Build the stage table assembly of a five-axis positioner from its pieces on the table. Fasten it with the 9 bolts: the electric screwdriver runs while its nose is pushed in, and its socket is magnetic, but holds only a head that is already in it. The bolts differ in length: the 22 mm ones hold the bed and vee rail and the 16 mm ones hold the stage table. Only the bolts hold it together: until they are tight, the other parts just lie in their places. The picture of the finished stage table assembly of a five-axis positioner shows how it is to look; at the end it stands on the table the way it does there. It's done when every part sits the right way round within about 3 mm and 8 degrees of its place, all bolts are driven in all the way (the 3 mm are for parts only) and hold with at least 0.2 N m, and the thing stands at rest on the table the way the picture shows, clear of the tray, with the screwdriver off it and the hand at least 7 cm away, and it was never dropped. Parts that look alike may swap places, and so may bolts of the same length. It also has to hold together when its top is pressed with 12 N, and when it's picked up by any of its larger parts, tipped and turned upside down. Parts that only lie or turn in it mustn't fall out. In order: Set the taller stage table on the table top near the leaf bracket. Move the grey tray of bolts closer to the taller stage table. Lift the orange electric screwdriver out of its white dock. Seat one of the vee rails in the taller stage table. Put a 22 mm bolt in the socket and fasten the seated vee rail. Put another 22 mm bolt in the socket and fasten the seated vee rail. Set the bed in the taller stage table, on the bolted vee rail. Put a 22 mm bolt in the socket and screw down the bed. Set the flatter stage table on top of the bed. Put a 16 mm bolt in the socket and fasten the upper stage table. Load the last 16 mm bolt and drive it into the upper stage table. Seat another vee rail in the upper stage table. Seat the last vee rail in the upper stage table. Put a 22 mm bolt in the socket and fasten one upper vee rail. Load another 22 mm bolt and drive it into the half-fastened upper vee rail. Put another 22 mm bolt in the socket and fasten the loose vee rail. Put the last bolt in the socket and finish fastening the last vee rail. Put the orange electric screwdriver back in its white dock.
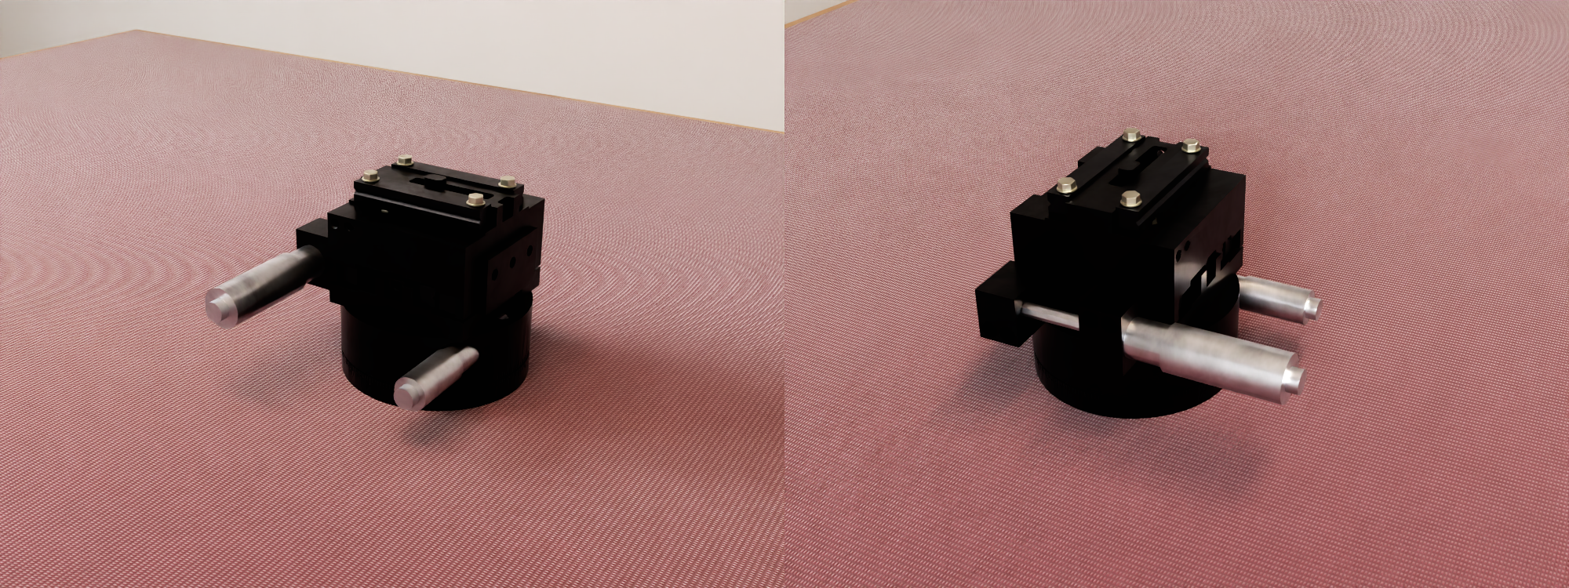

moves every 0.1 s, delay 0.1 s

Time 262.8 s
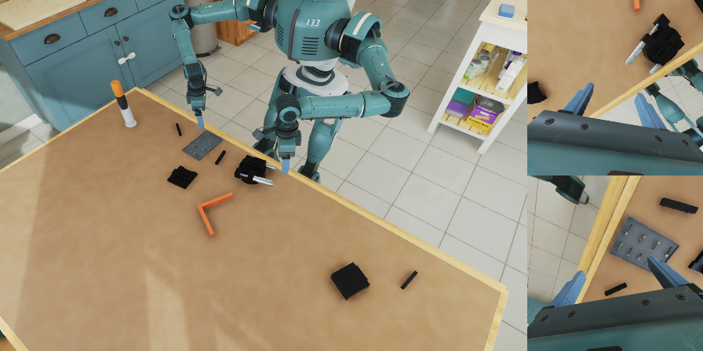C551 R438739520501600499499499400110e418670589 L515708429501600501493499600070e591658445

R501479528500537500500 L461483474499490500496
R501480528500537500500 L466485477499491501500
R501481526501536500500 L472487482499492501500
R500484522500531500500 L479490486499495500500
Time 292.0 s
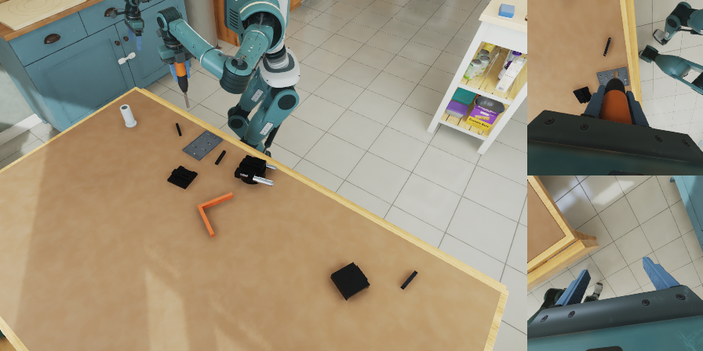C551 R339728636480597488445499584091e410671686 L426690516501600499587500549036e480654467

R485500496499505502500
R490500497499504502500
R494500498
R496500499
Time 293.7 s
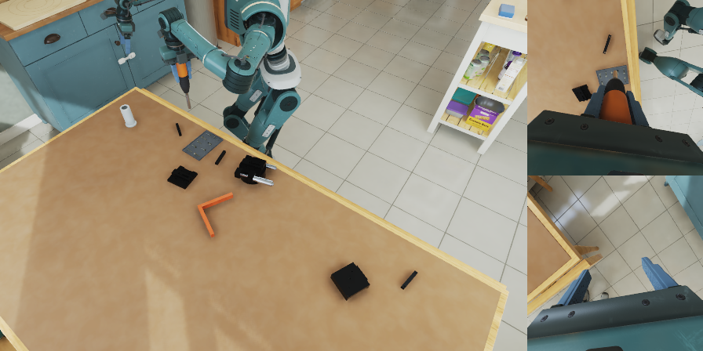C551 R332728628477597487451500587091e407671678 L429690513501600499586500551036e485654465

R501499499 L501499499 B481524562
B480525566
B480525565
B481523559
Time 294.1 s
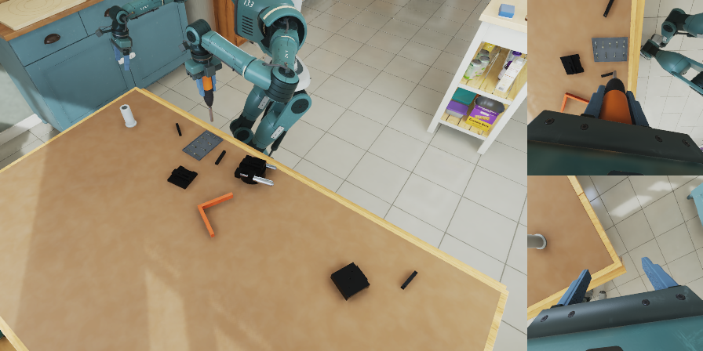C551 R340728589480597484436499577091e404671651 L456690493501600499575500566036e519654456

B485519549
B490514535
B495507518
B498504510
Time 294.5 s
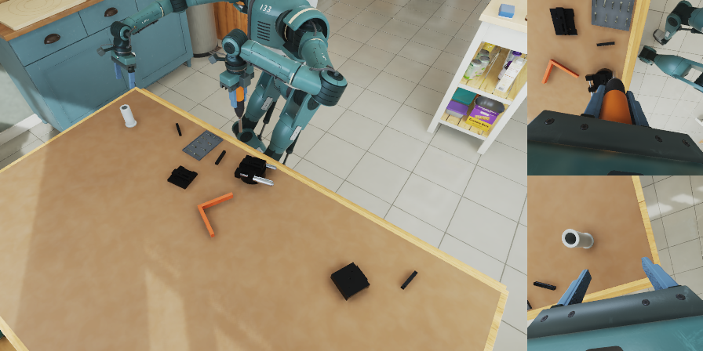C551 R352728558482597481425499566091e406671629 L481690480501600500565500576036e549654453

B498507517
B496515533
B494523549
B492528560
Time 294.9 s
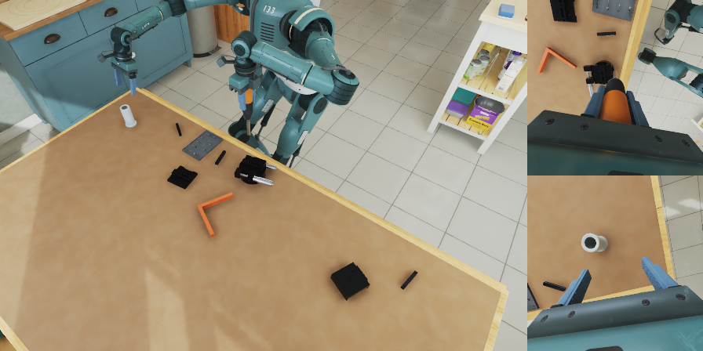C551 R356728546484597480421500562091e406671620 L490690476502600499560500580036e559654453

B491530565
B490531566
B491529562
B493525554
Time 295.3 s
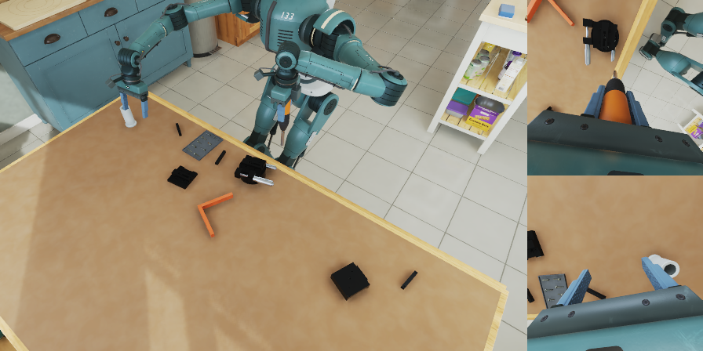C551 R377728506488597477411499546091e412671588 L522690463501600500544500590036e594654454

B495518541
B497511525
B499505511
B500505512
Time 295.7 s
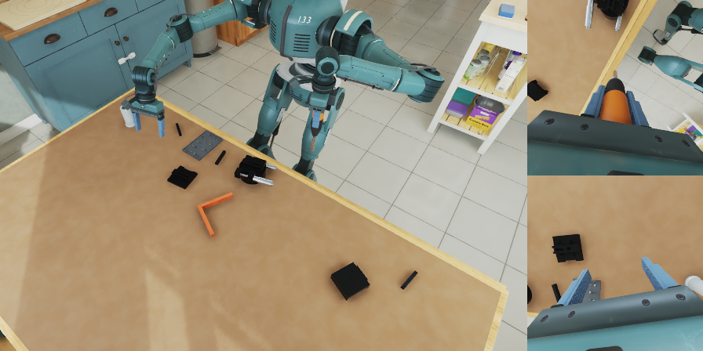C551 R396728482490597476406499534091e419671568 L545690458501600500532500595036e618654458

B501512526
B502520543
B502527556
B502531564
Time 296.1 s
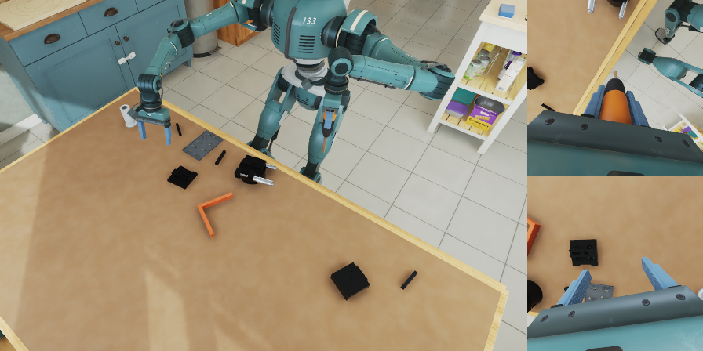C551 R410728464493597475403500524091e427671548 L560690454501600500522500597036e636654463

B502532567
B502531565
B502527558
B502522546
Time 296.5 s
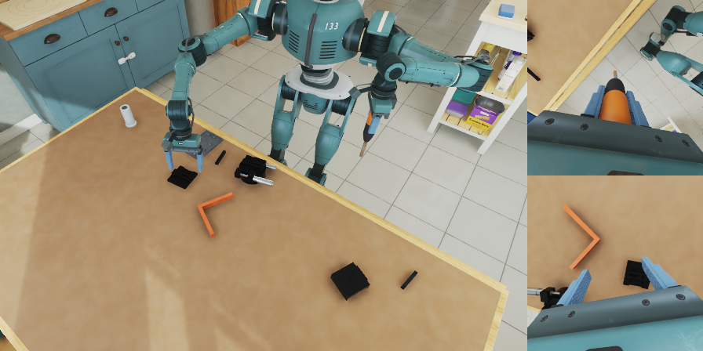C551 R440728434498597474400499507091e440671523 L590690451501600500505500600036e660654471

B501515531
B500507515
B502504510
B505508520
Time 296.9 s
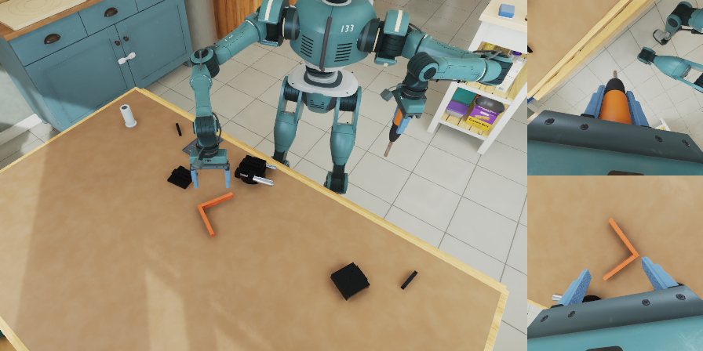C551 R460728419500597474400499497091e450671508 L607690452501600501495499600036e675654479

B508516537
B511523552
B513528562
B514530566
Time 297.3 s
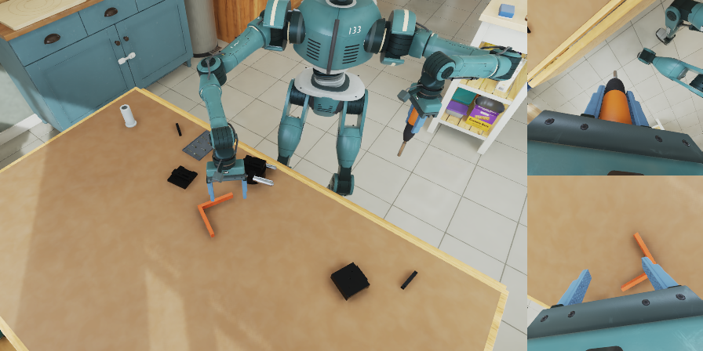C551 R479728405503596474401500487091e461671493 L622690452501600501485500599036e687654486

B513530566
B512527559
B510522549
B507515534
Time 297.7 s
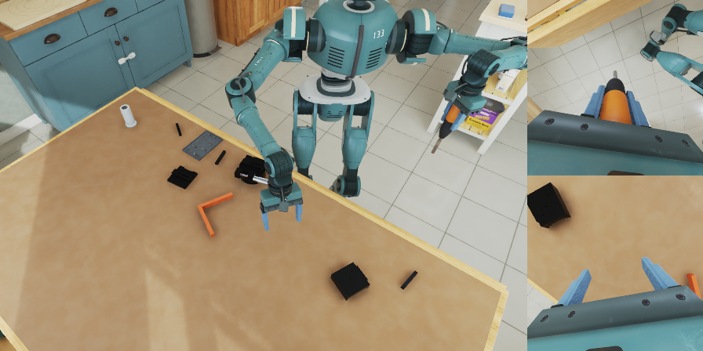C551 R521728383508597475405499468091e486671465 L652690457501600501466499594036e709654502

B503507517
B503503510
B507505518
B513511535
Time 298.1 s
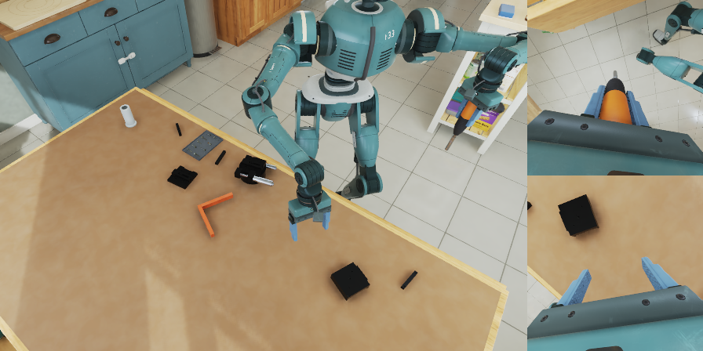C551 R538728376510596476408499461091e498671454 L663690460501600501459500591036e717654511

B518517551
B522521562
B524522566
B523522566
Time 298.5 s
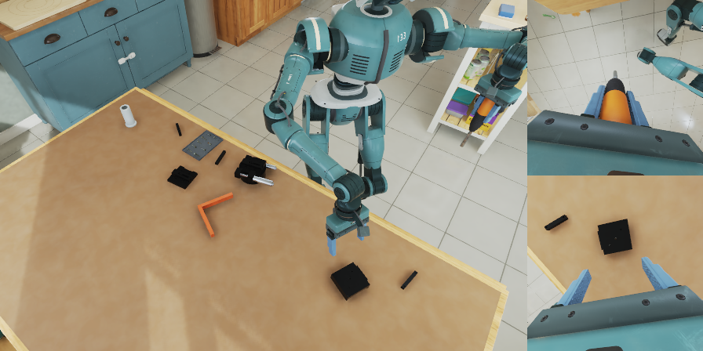C551 R568728365513597477414500449091e516671438 L680690465501600501447500585036e727654522

B521520561
B518516551
B513511537
B507506520
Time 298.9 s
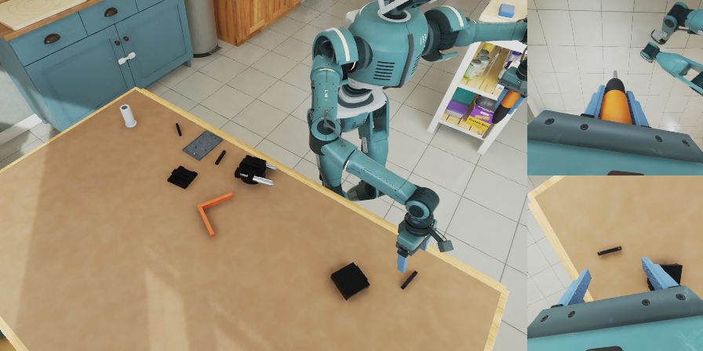C551 R614728356517597480426499433091e550671417 L704690477500600501431499572036e739654542

hold
hold
hold
hold
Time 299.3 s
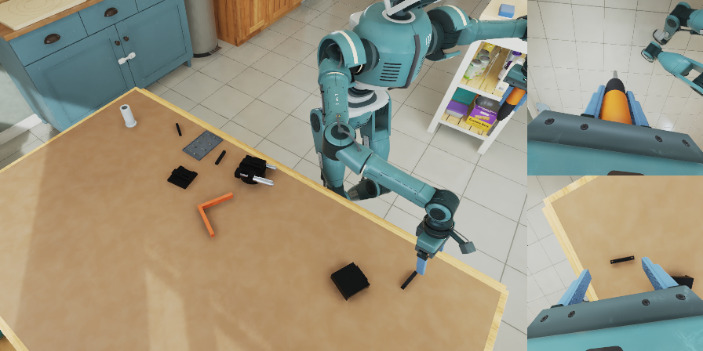C551 R618728356517597481427499431091e552671416 L706690478501600501430500571036e739654543

hold
hold
hold
hold
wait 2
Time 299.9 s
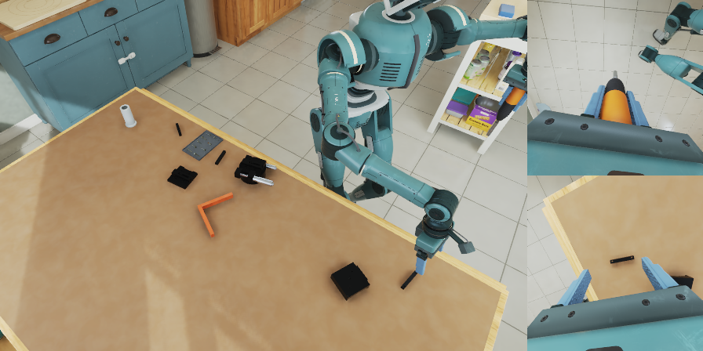C551 R618728356518597481427499431091e552671416 L706690478501600501430500571036e739654543

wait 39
R498508500
R496518500
R494530500
R492539501500501500500
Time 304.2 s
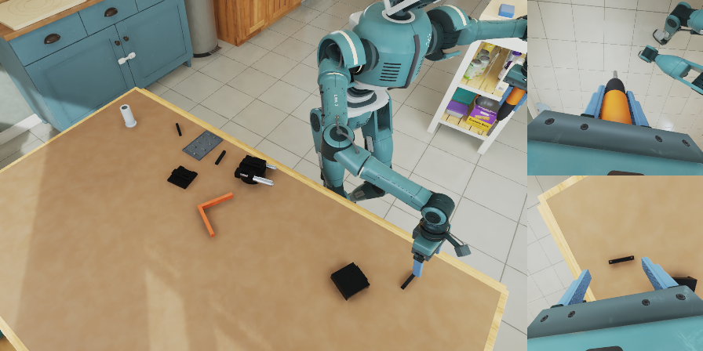C551 R617735356518597481427499431091e552674417 L706690478501600501430500571036e739654543

R493539502
R494534502
R496525501
R497517500
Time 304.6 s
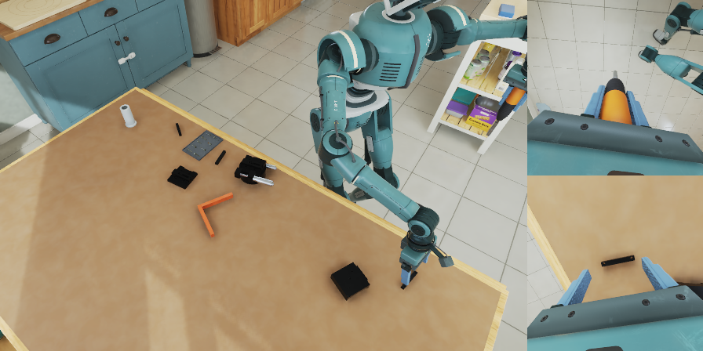C551 R614750357517597481427499432091e552681418 L706690478501600501430500571036e739654543

R498511500
R498507500
R499504500
R500503500
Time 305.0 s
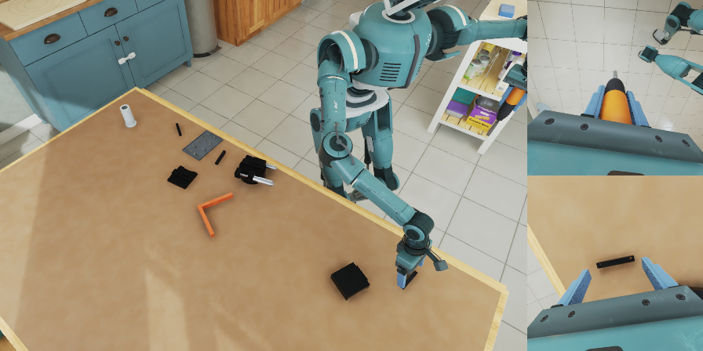C551 R613753357517597480427499432091e552682419 L706690478501600501430500571036e739654543

R500502500
hold
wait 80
R500500500499501499500
R500500499495501496500
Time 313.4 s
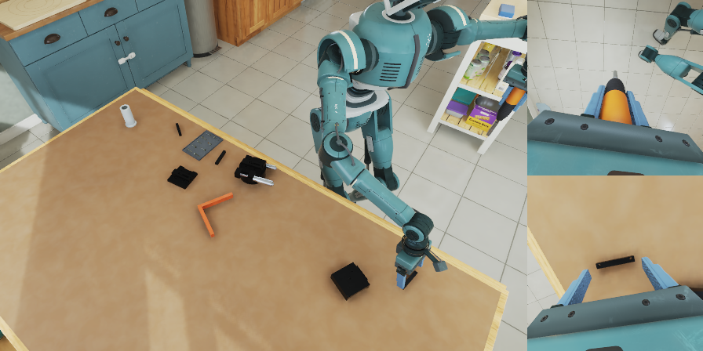C551 R614754356518596480427499432091e552683419 L706690478501600501430500571036e739654543

R500499498491500492500
R501499497484500486500
R502498496479500480500
R502498497478500479500
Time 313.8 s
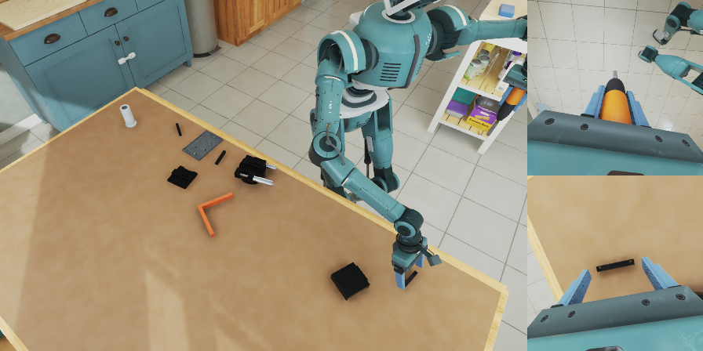C551 R614754356529590467426499433091e543684421 L706690478500600501430500571036e739654543

R502498498480500482500
R503498500485500486500
R502499500490500490500
R501500499493500493500
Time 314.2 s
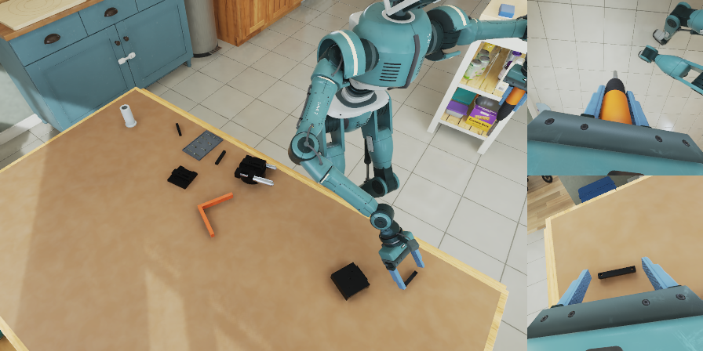C551 R615753355551565443426500433091e530692429 L706690478501600501430500571036e739654543

R500500498495500495500
R500500499497500497500
R500500499498500498500
hold
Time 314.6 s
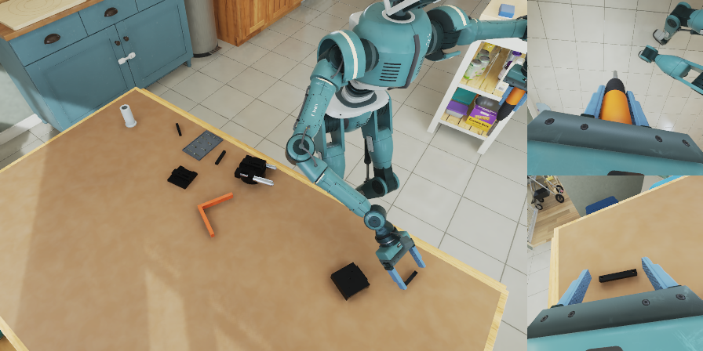C551 R615753354555557439426500433091e529696431 L706690478501600501430500571036e739654543

R500500500499500500500
hold
hold
R500500500
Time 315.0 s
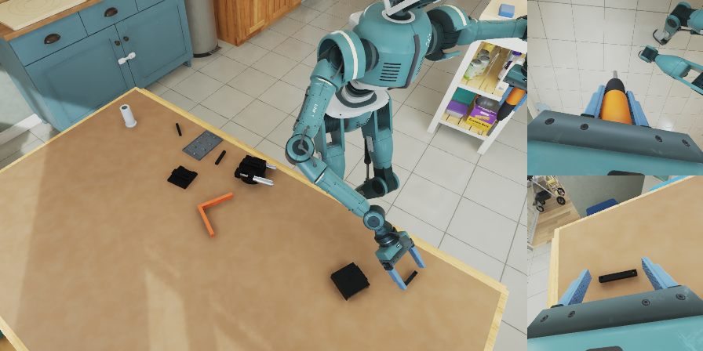C551 R615753354555557439426500433091e529696431 L706690478501600501430500571036e739654543

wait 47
R500500500501500500500
R499500500505500504500
R498501501511500510500
R497501501517500516500
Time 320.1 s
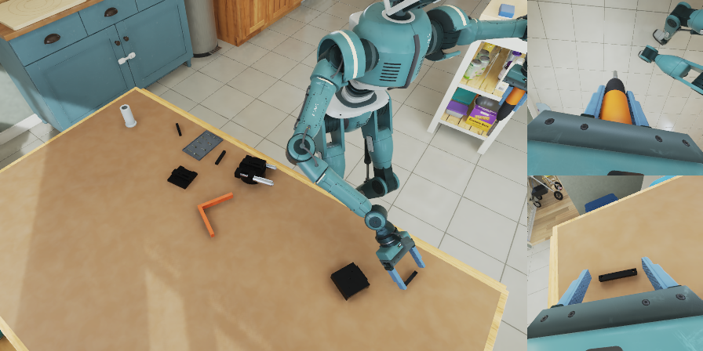C551 R615753354553562442426500433091e529694430 L706690478501600501430500571036e739654543

R497502503521500520500
R498501504522500520500
R498501504520500518500
R499500503515500513500
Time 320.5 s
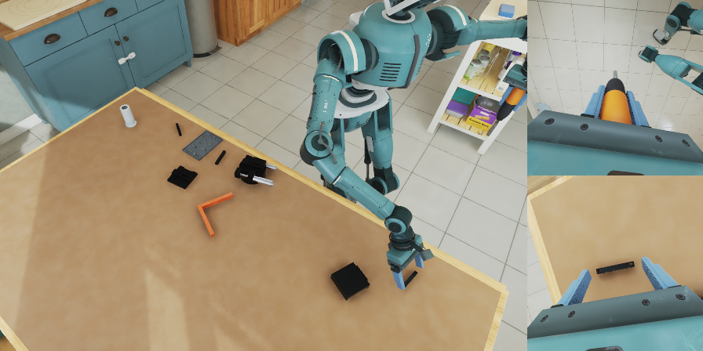C551 R614754355531588465426499433091e539684421 L706690478501600501430500571036e739654543

R499501502510500509500
R499501501507500506500
R499501501505500504500
R499500501502500503500
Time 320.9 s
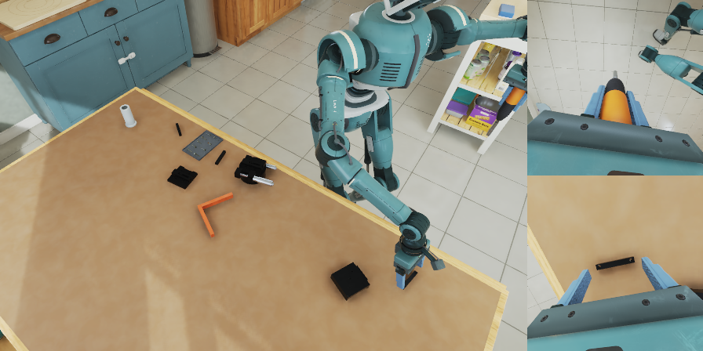C551 R613754356519596479426500432091e551681419 L706690478501600501430500571036e739654543

R500499500501500502500
R500500500
R500500500
hold
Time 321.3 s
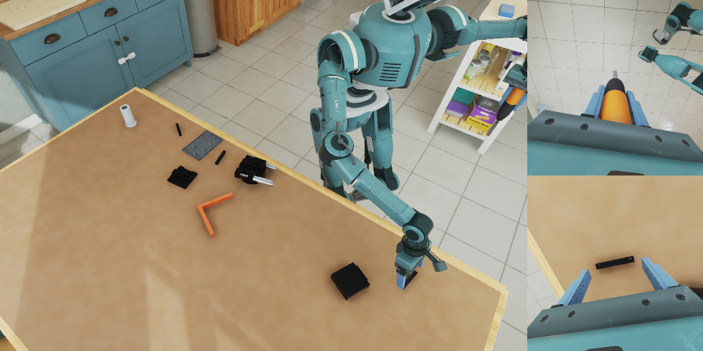C551 R613754356517596480426499432091e552681418 L706690478501600501430500571036e739654543

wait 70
R500500500499500499500
R500500499495500495500
R501499498489500490500
R501499496482500484500
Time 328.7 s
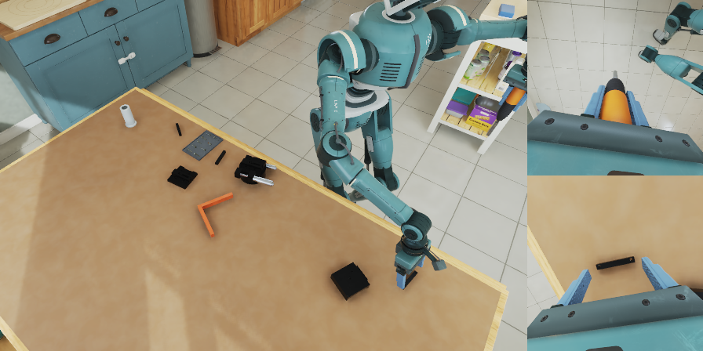C551 R614754356520595477426499432091e550682419 L706690478501600501430500571036e739654543

R502498497478500480500
R503498498479500480500
R503497499482500482500
R503498499486500487500
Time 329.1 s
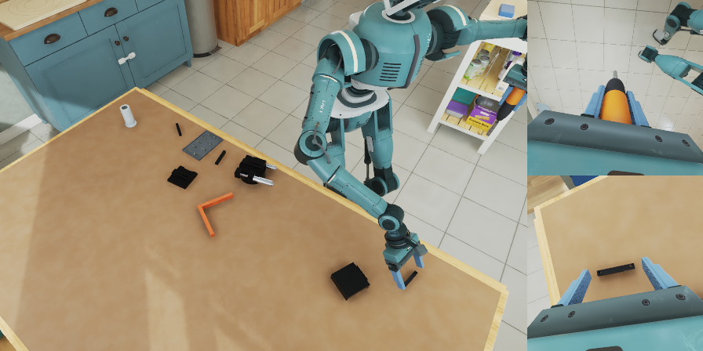C551 R614753355543576452426499433091e534686424 L706690478501600501430500571036e739654543

R502498499490499491500
R501499499493500494500
R499500499496500496500
R500500499498500498500
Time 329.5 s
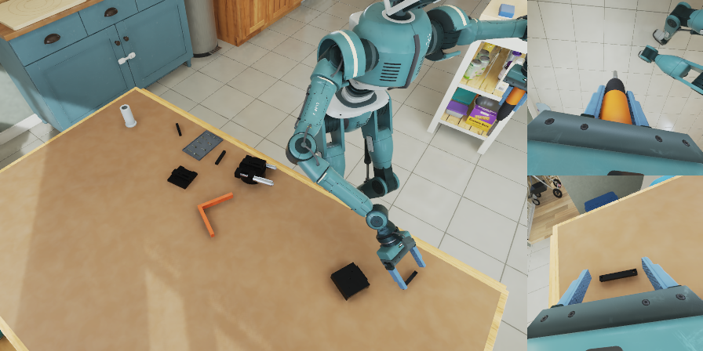C551 R615752354554560441426500433091e529693429 L706690478501600501430500571036e739654543

R499499499498500499500
R500500500499500499500
hold
hold
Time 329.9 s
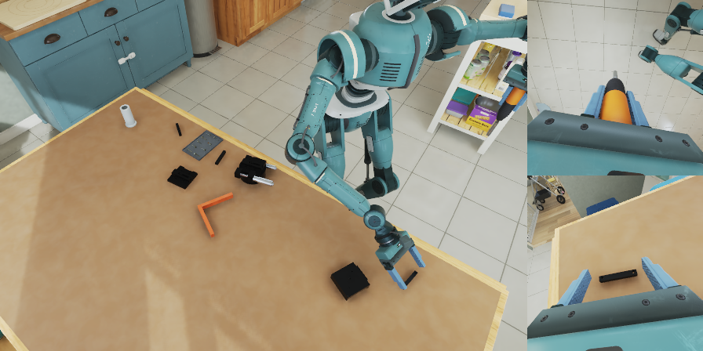C551 R615752354555557439426500433091e528694430 L706690478501600501430500571036e739654543

hold
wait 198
R500501501503500503500
R499501501509500508500e507477485
R498501501515500514500
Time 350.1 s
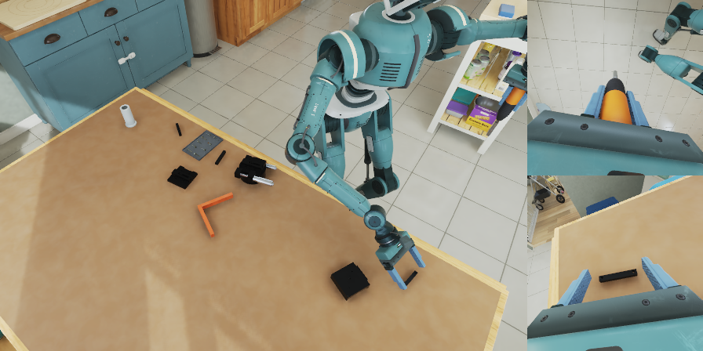C551 R615753354554559440426500433091e529693429 L706690478501600501430500571036e739654543

R496502502520501520500
R497503504522500521500
R498502504521500518500
R499501504517500514500
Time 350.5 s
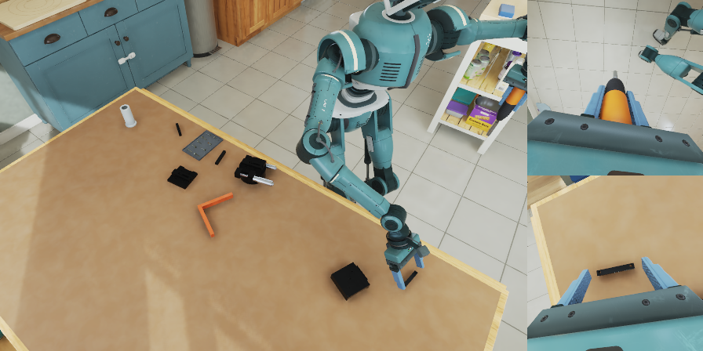C551 R614754355532587463426499433091e542680420 L706690478501600501430500571036e739654543

R499501503512500510500
R499501502508500507500
R500500501505500505500
R500500500503500503500
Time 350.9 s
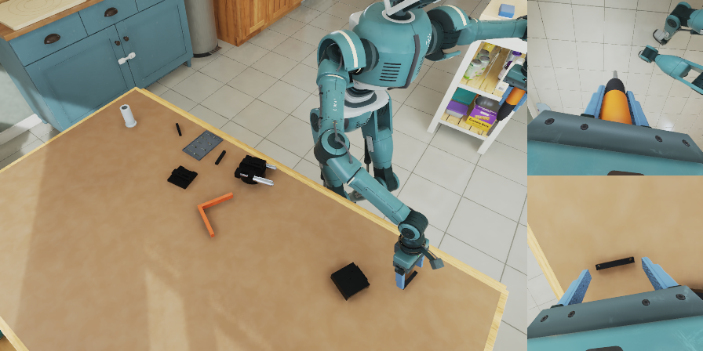C551 R613754356520595477426499432091e550679418 L706690478501600501430500571036e739654543

hold
R499501500501500501500
hold
hold
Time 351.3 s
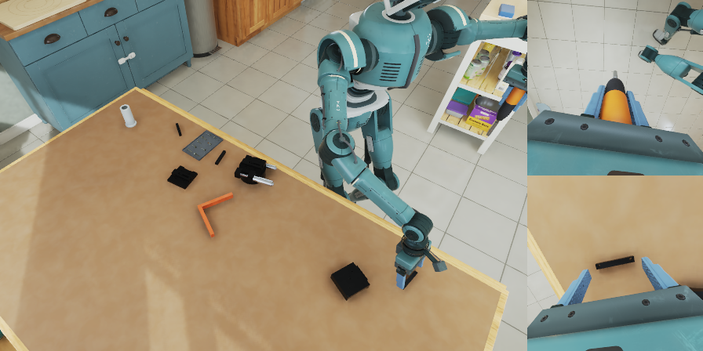C551 R613755356517597480426499432091e553679418 L706690478501600501430500571036e739654543

hold
hold
hold
hold
hold
R500500500
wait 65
R500499499496500496500
R501499498490500491500
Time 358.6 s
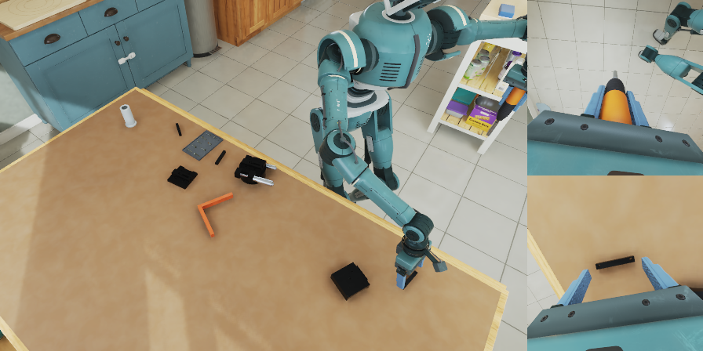C551 R614754356518596480426499432091e553679418 L706690478501600501430500571036e739654543

R500499497484501486500
R502498497479501481500
R503497498478500480500
R503497499480499481500
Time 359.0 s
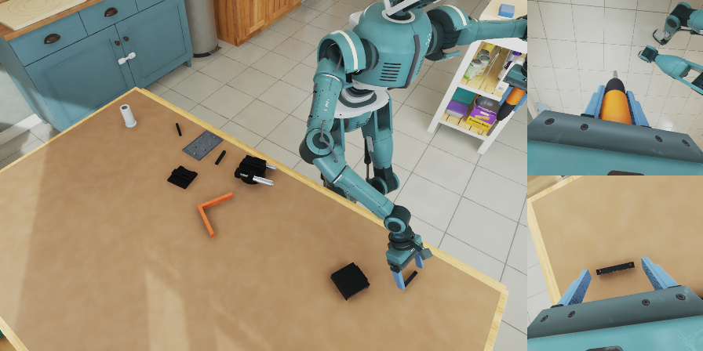C551 R614754355538581456425499433091e539681421 L706690478500600501430500571036e739654543

R502498499485499485500
R501499499489500490500
R501499498492500493500
R500500499495500496500
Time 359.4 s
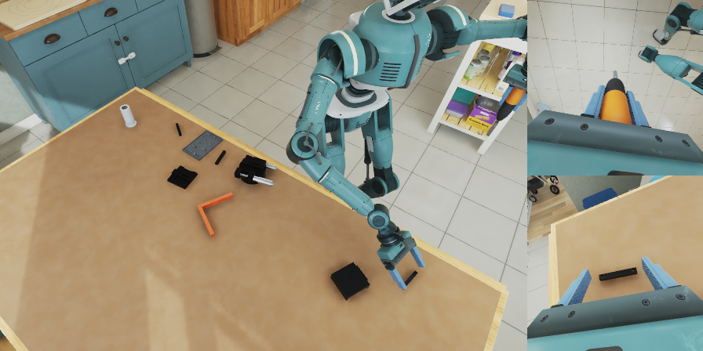C551 R615753355553562441426500433091e530689427 L706690478501600501430500571036e739654543

R499499499497500497500
R500499499498500498500
hold
hold
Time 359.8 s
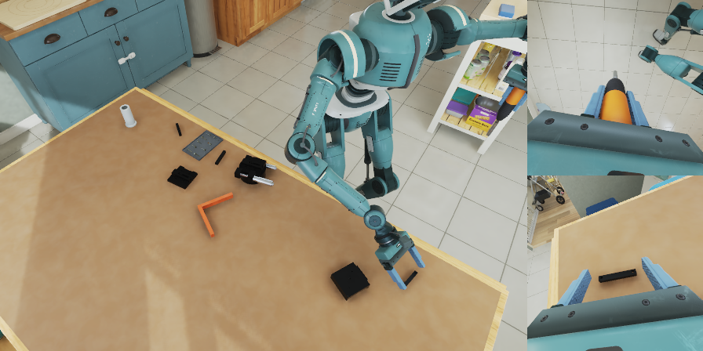C551 R615753354555557439426500433091e529693429 L706690478501600501430500571036e739654543

hold
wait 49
R500500501504500504500
R499501502510500509500
R498502501515500514500
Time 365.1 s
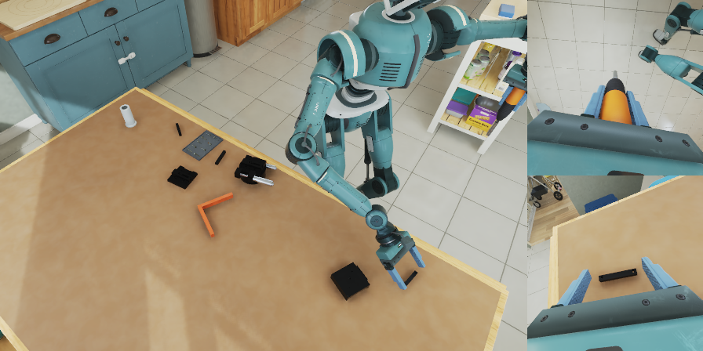C551 R615753355551564443426500433091e530688426 L706690478501600501430500571036e739654543

R497503502519500518500e524474481
R497502503521500519500
R498502504520500518500
R499501504516500515500
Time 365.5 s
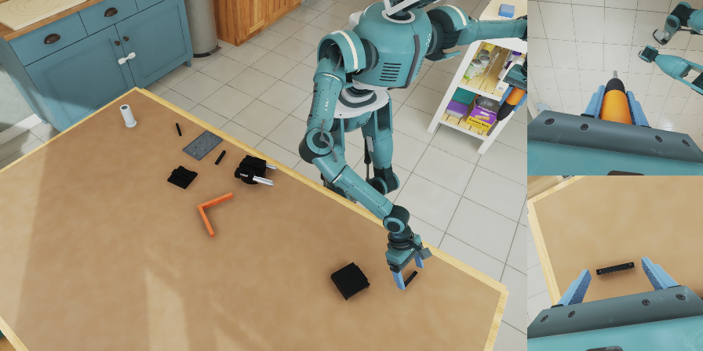C551 R614754355533586462426499433091e539680421 L706690478501600501430500571036e739654543

R499501503512500510500
R499501501508500507500
R499500501505500505500
R500500501504500503500
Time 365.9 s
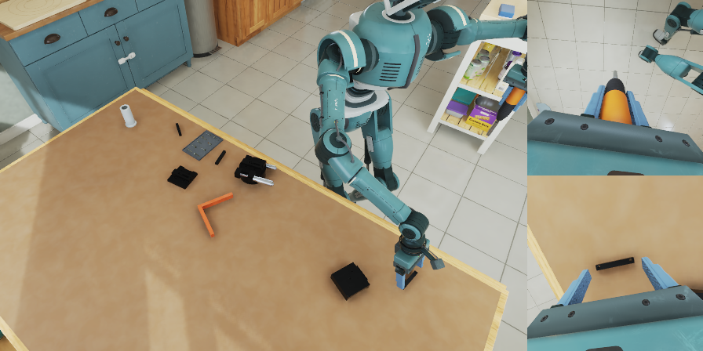C551 R614754356519596478426499432091e551678418 L706690478501600501430500571036e739654543

R499500501502500502500
R499500500501500501500
hold
hold
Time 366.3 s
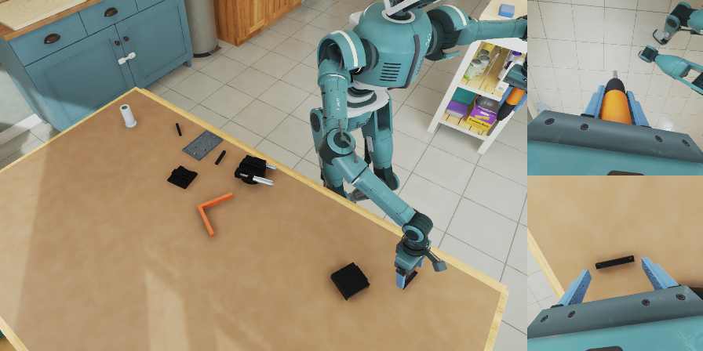C551 R613754356517596480426499432091e553678418 L706690478501600501430500571036e739654543

hold
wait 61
R500500499498500499500
R501499498493500494500
R501499498487500489500
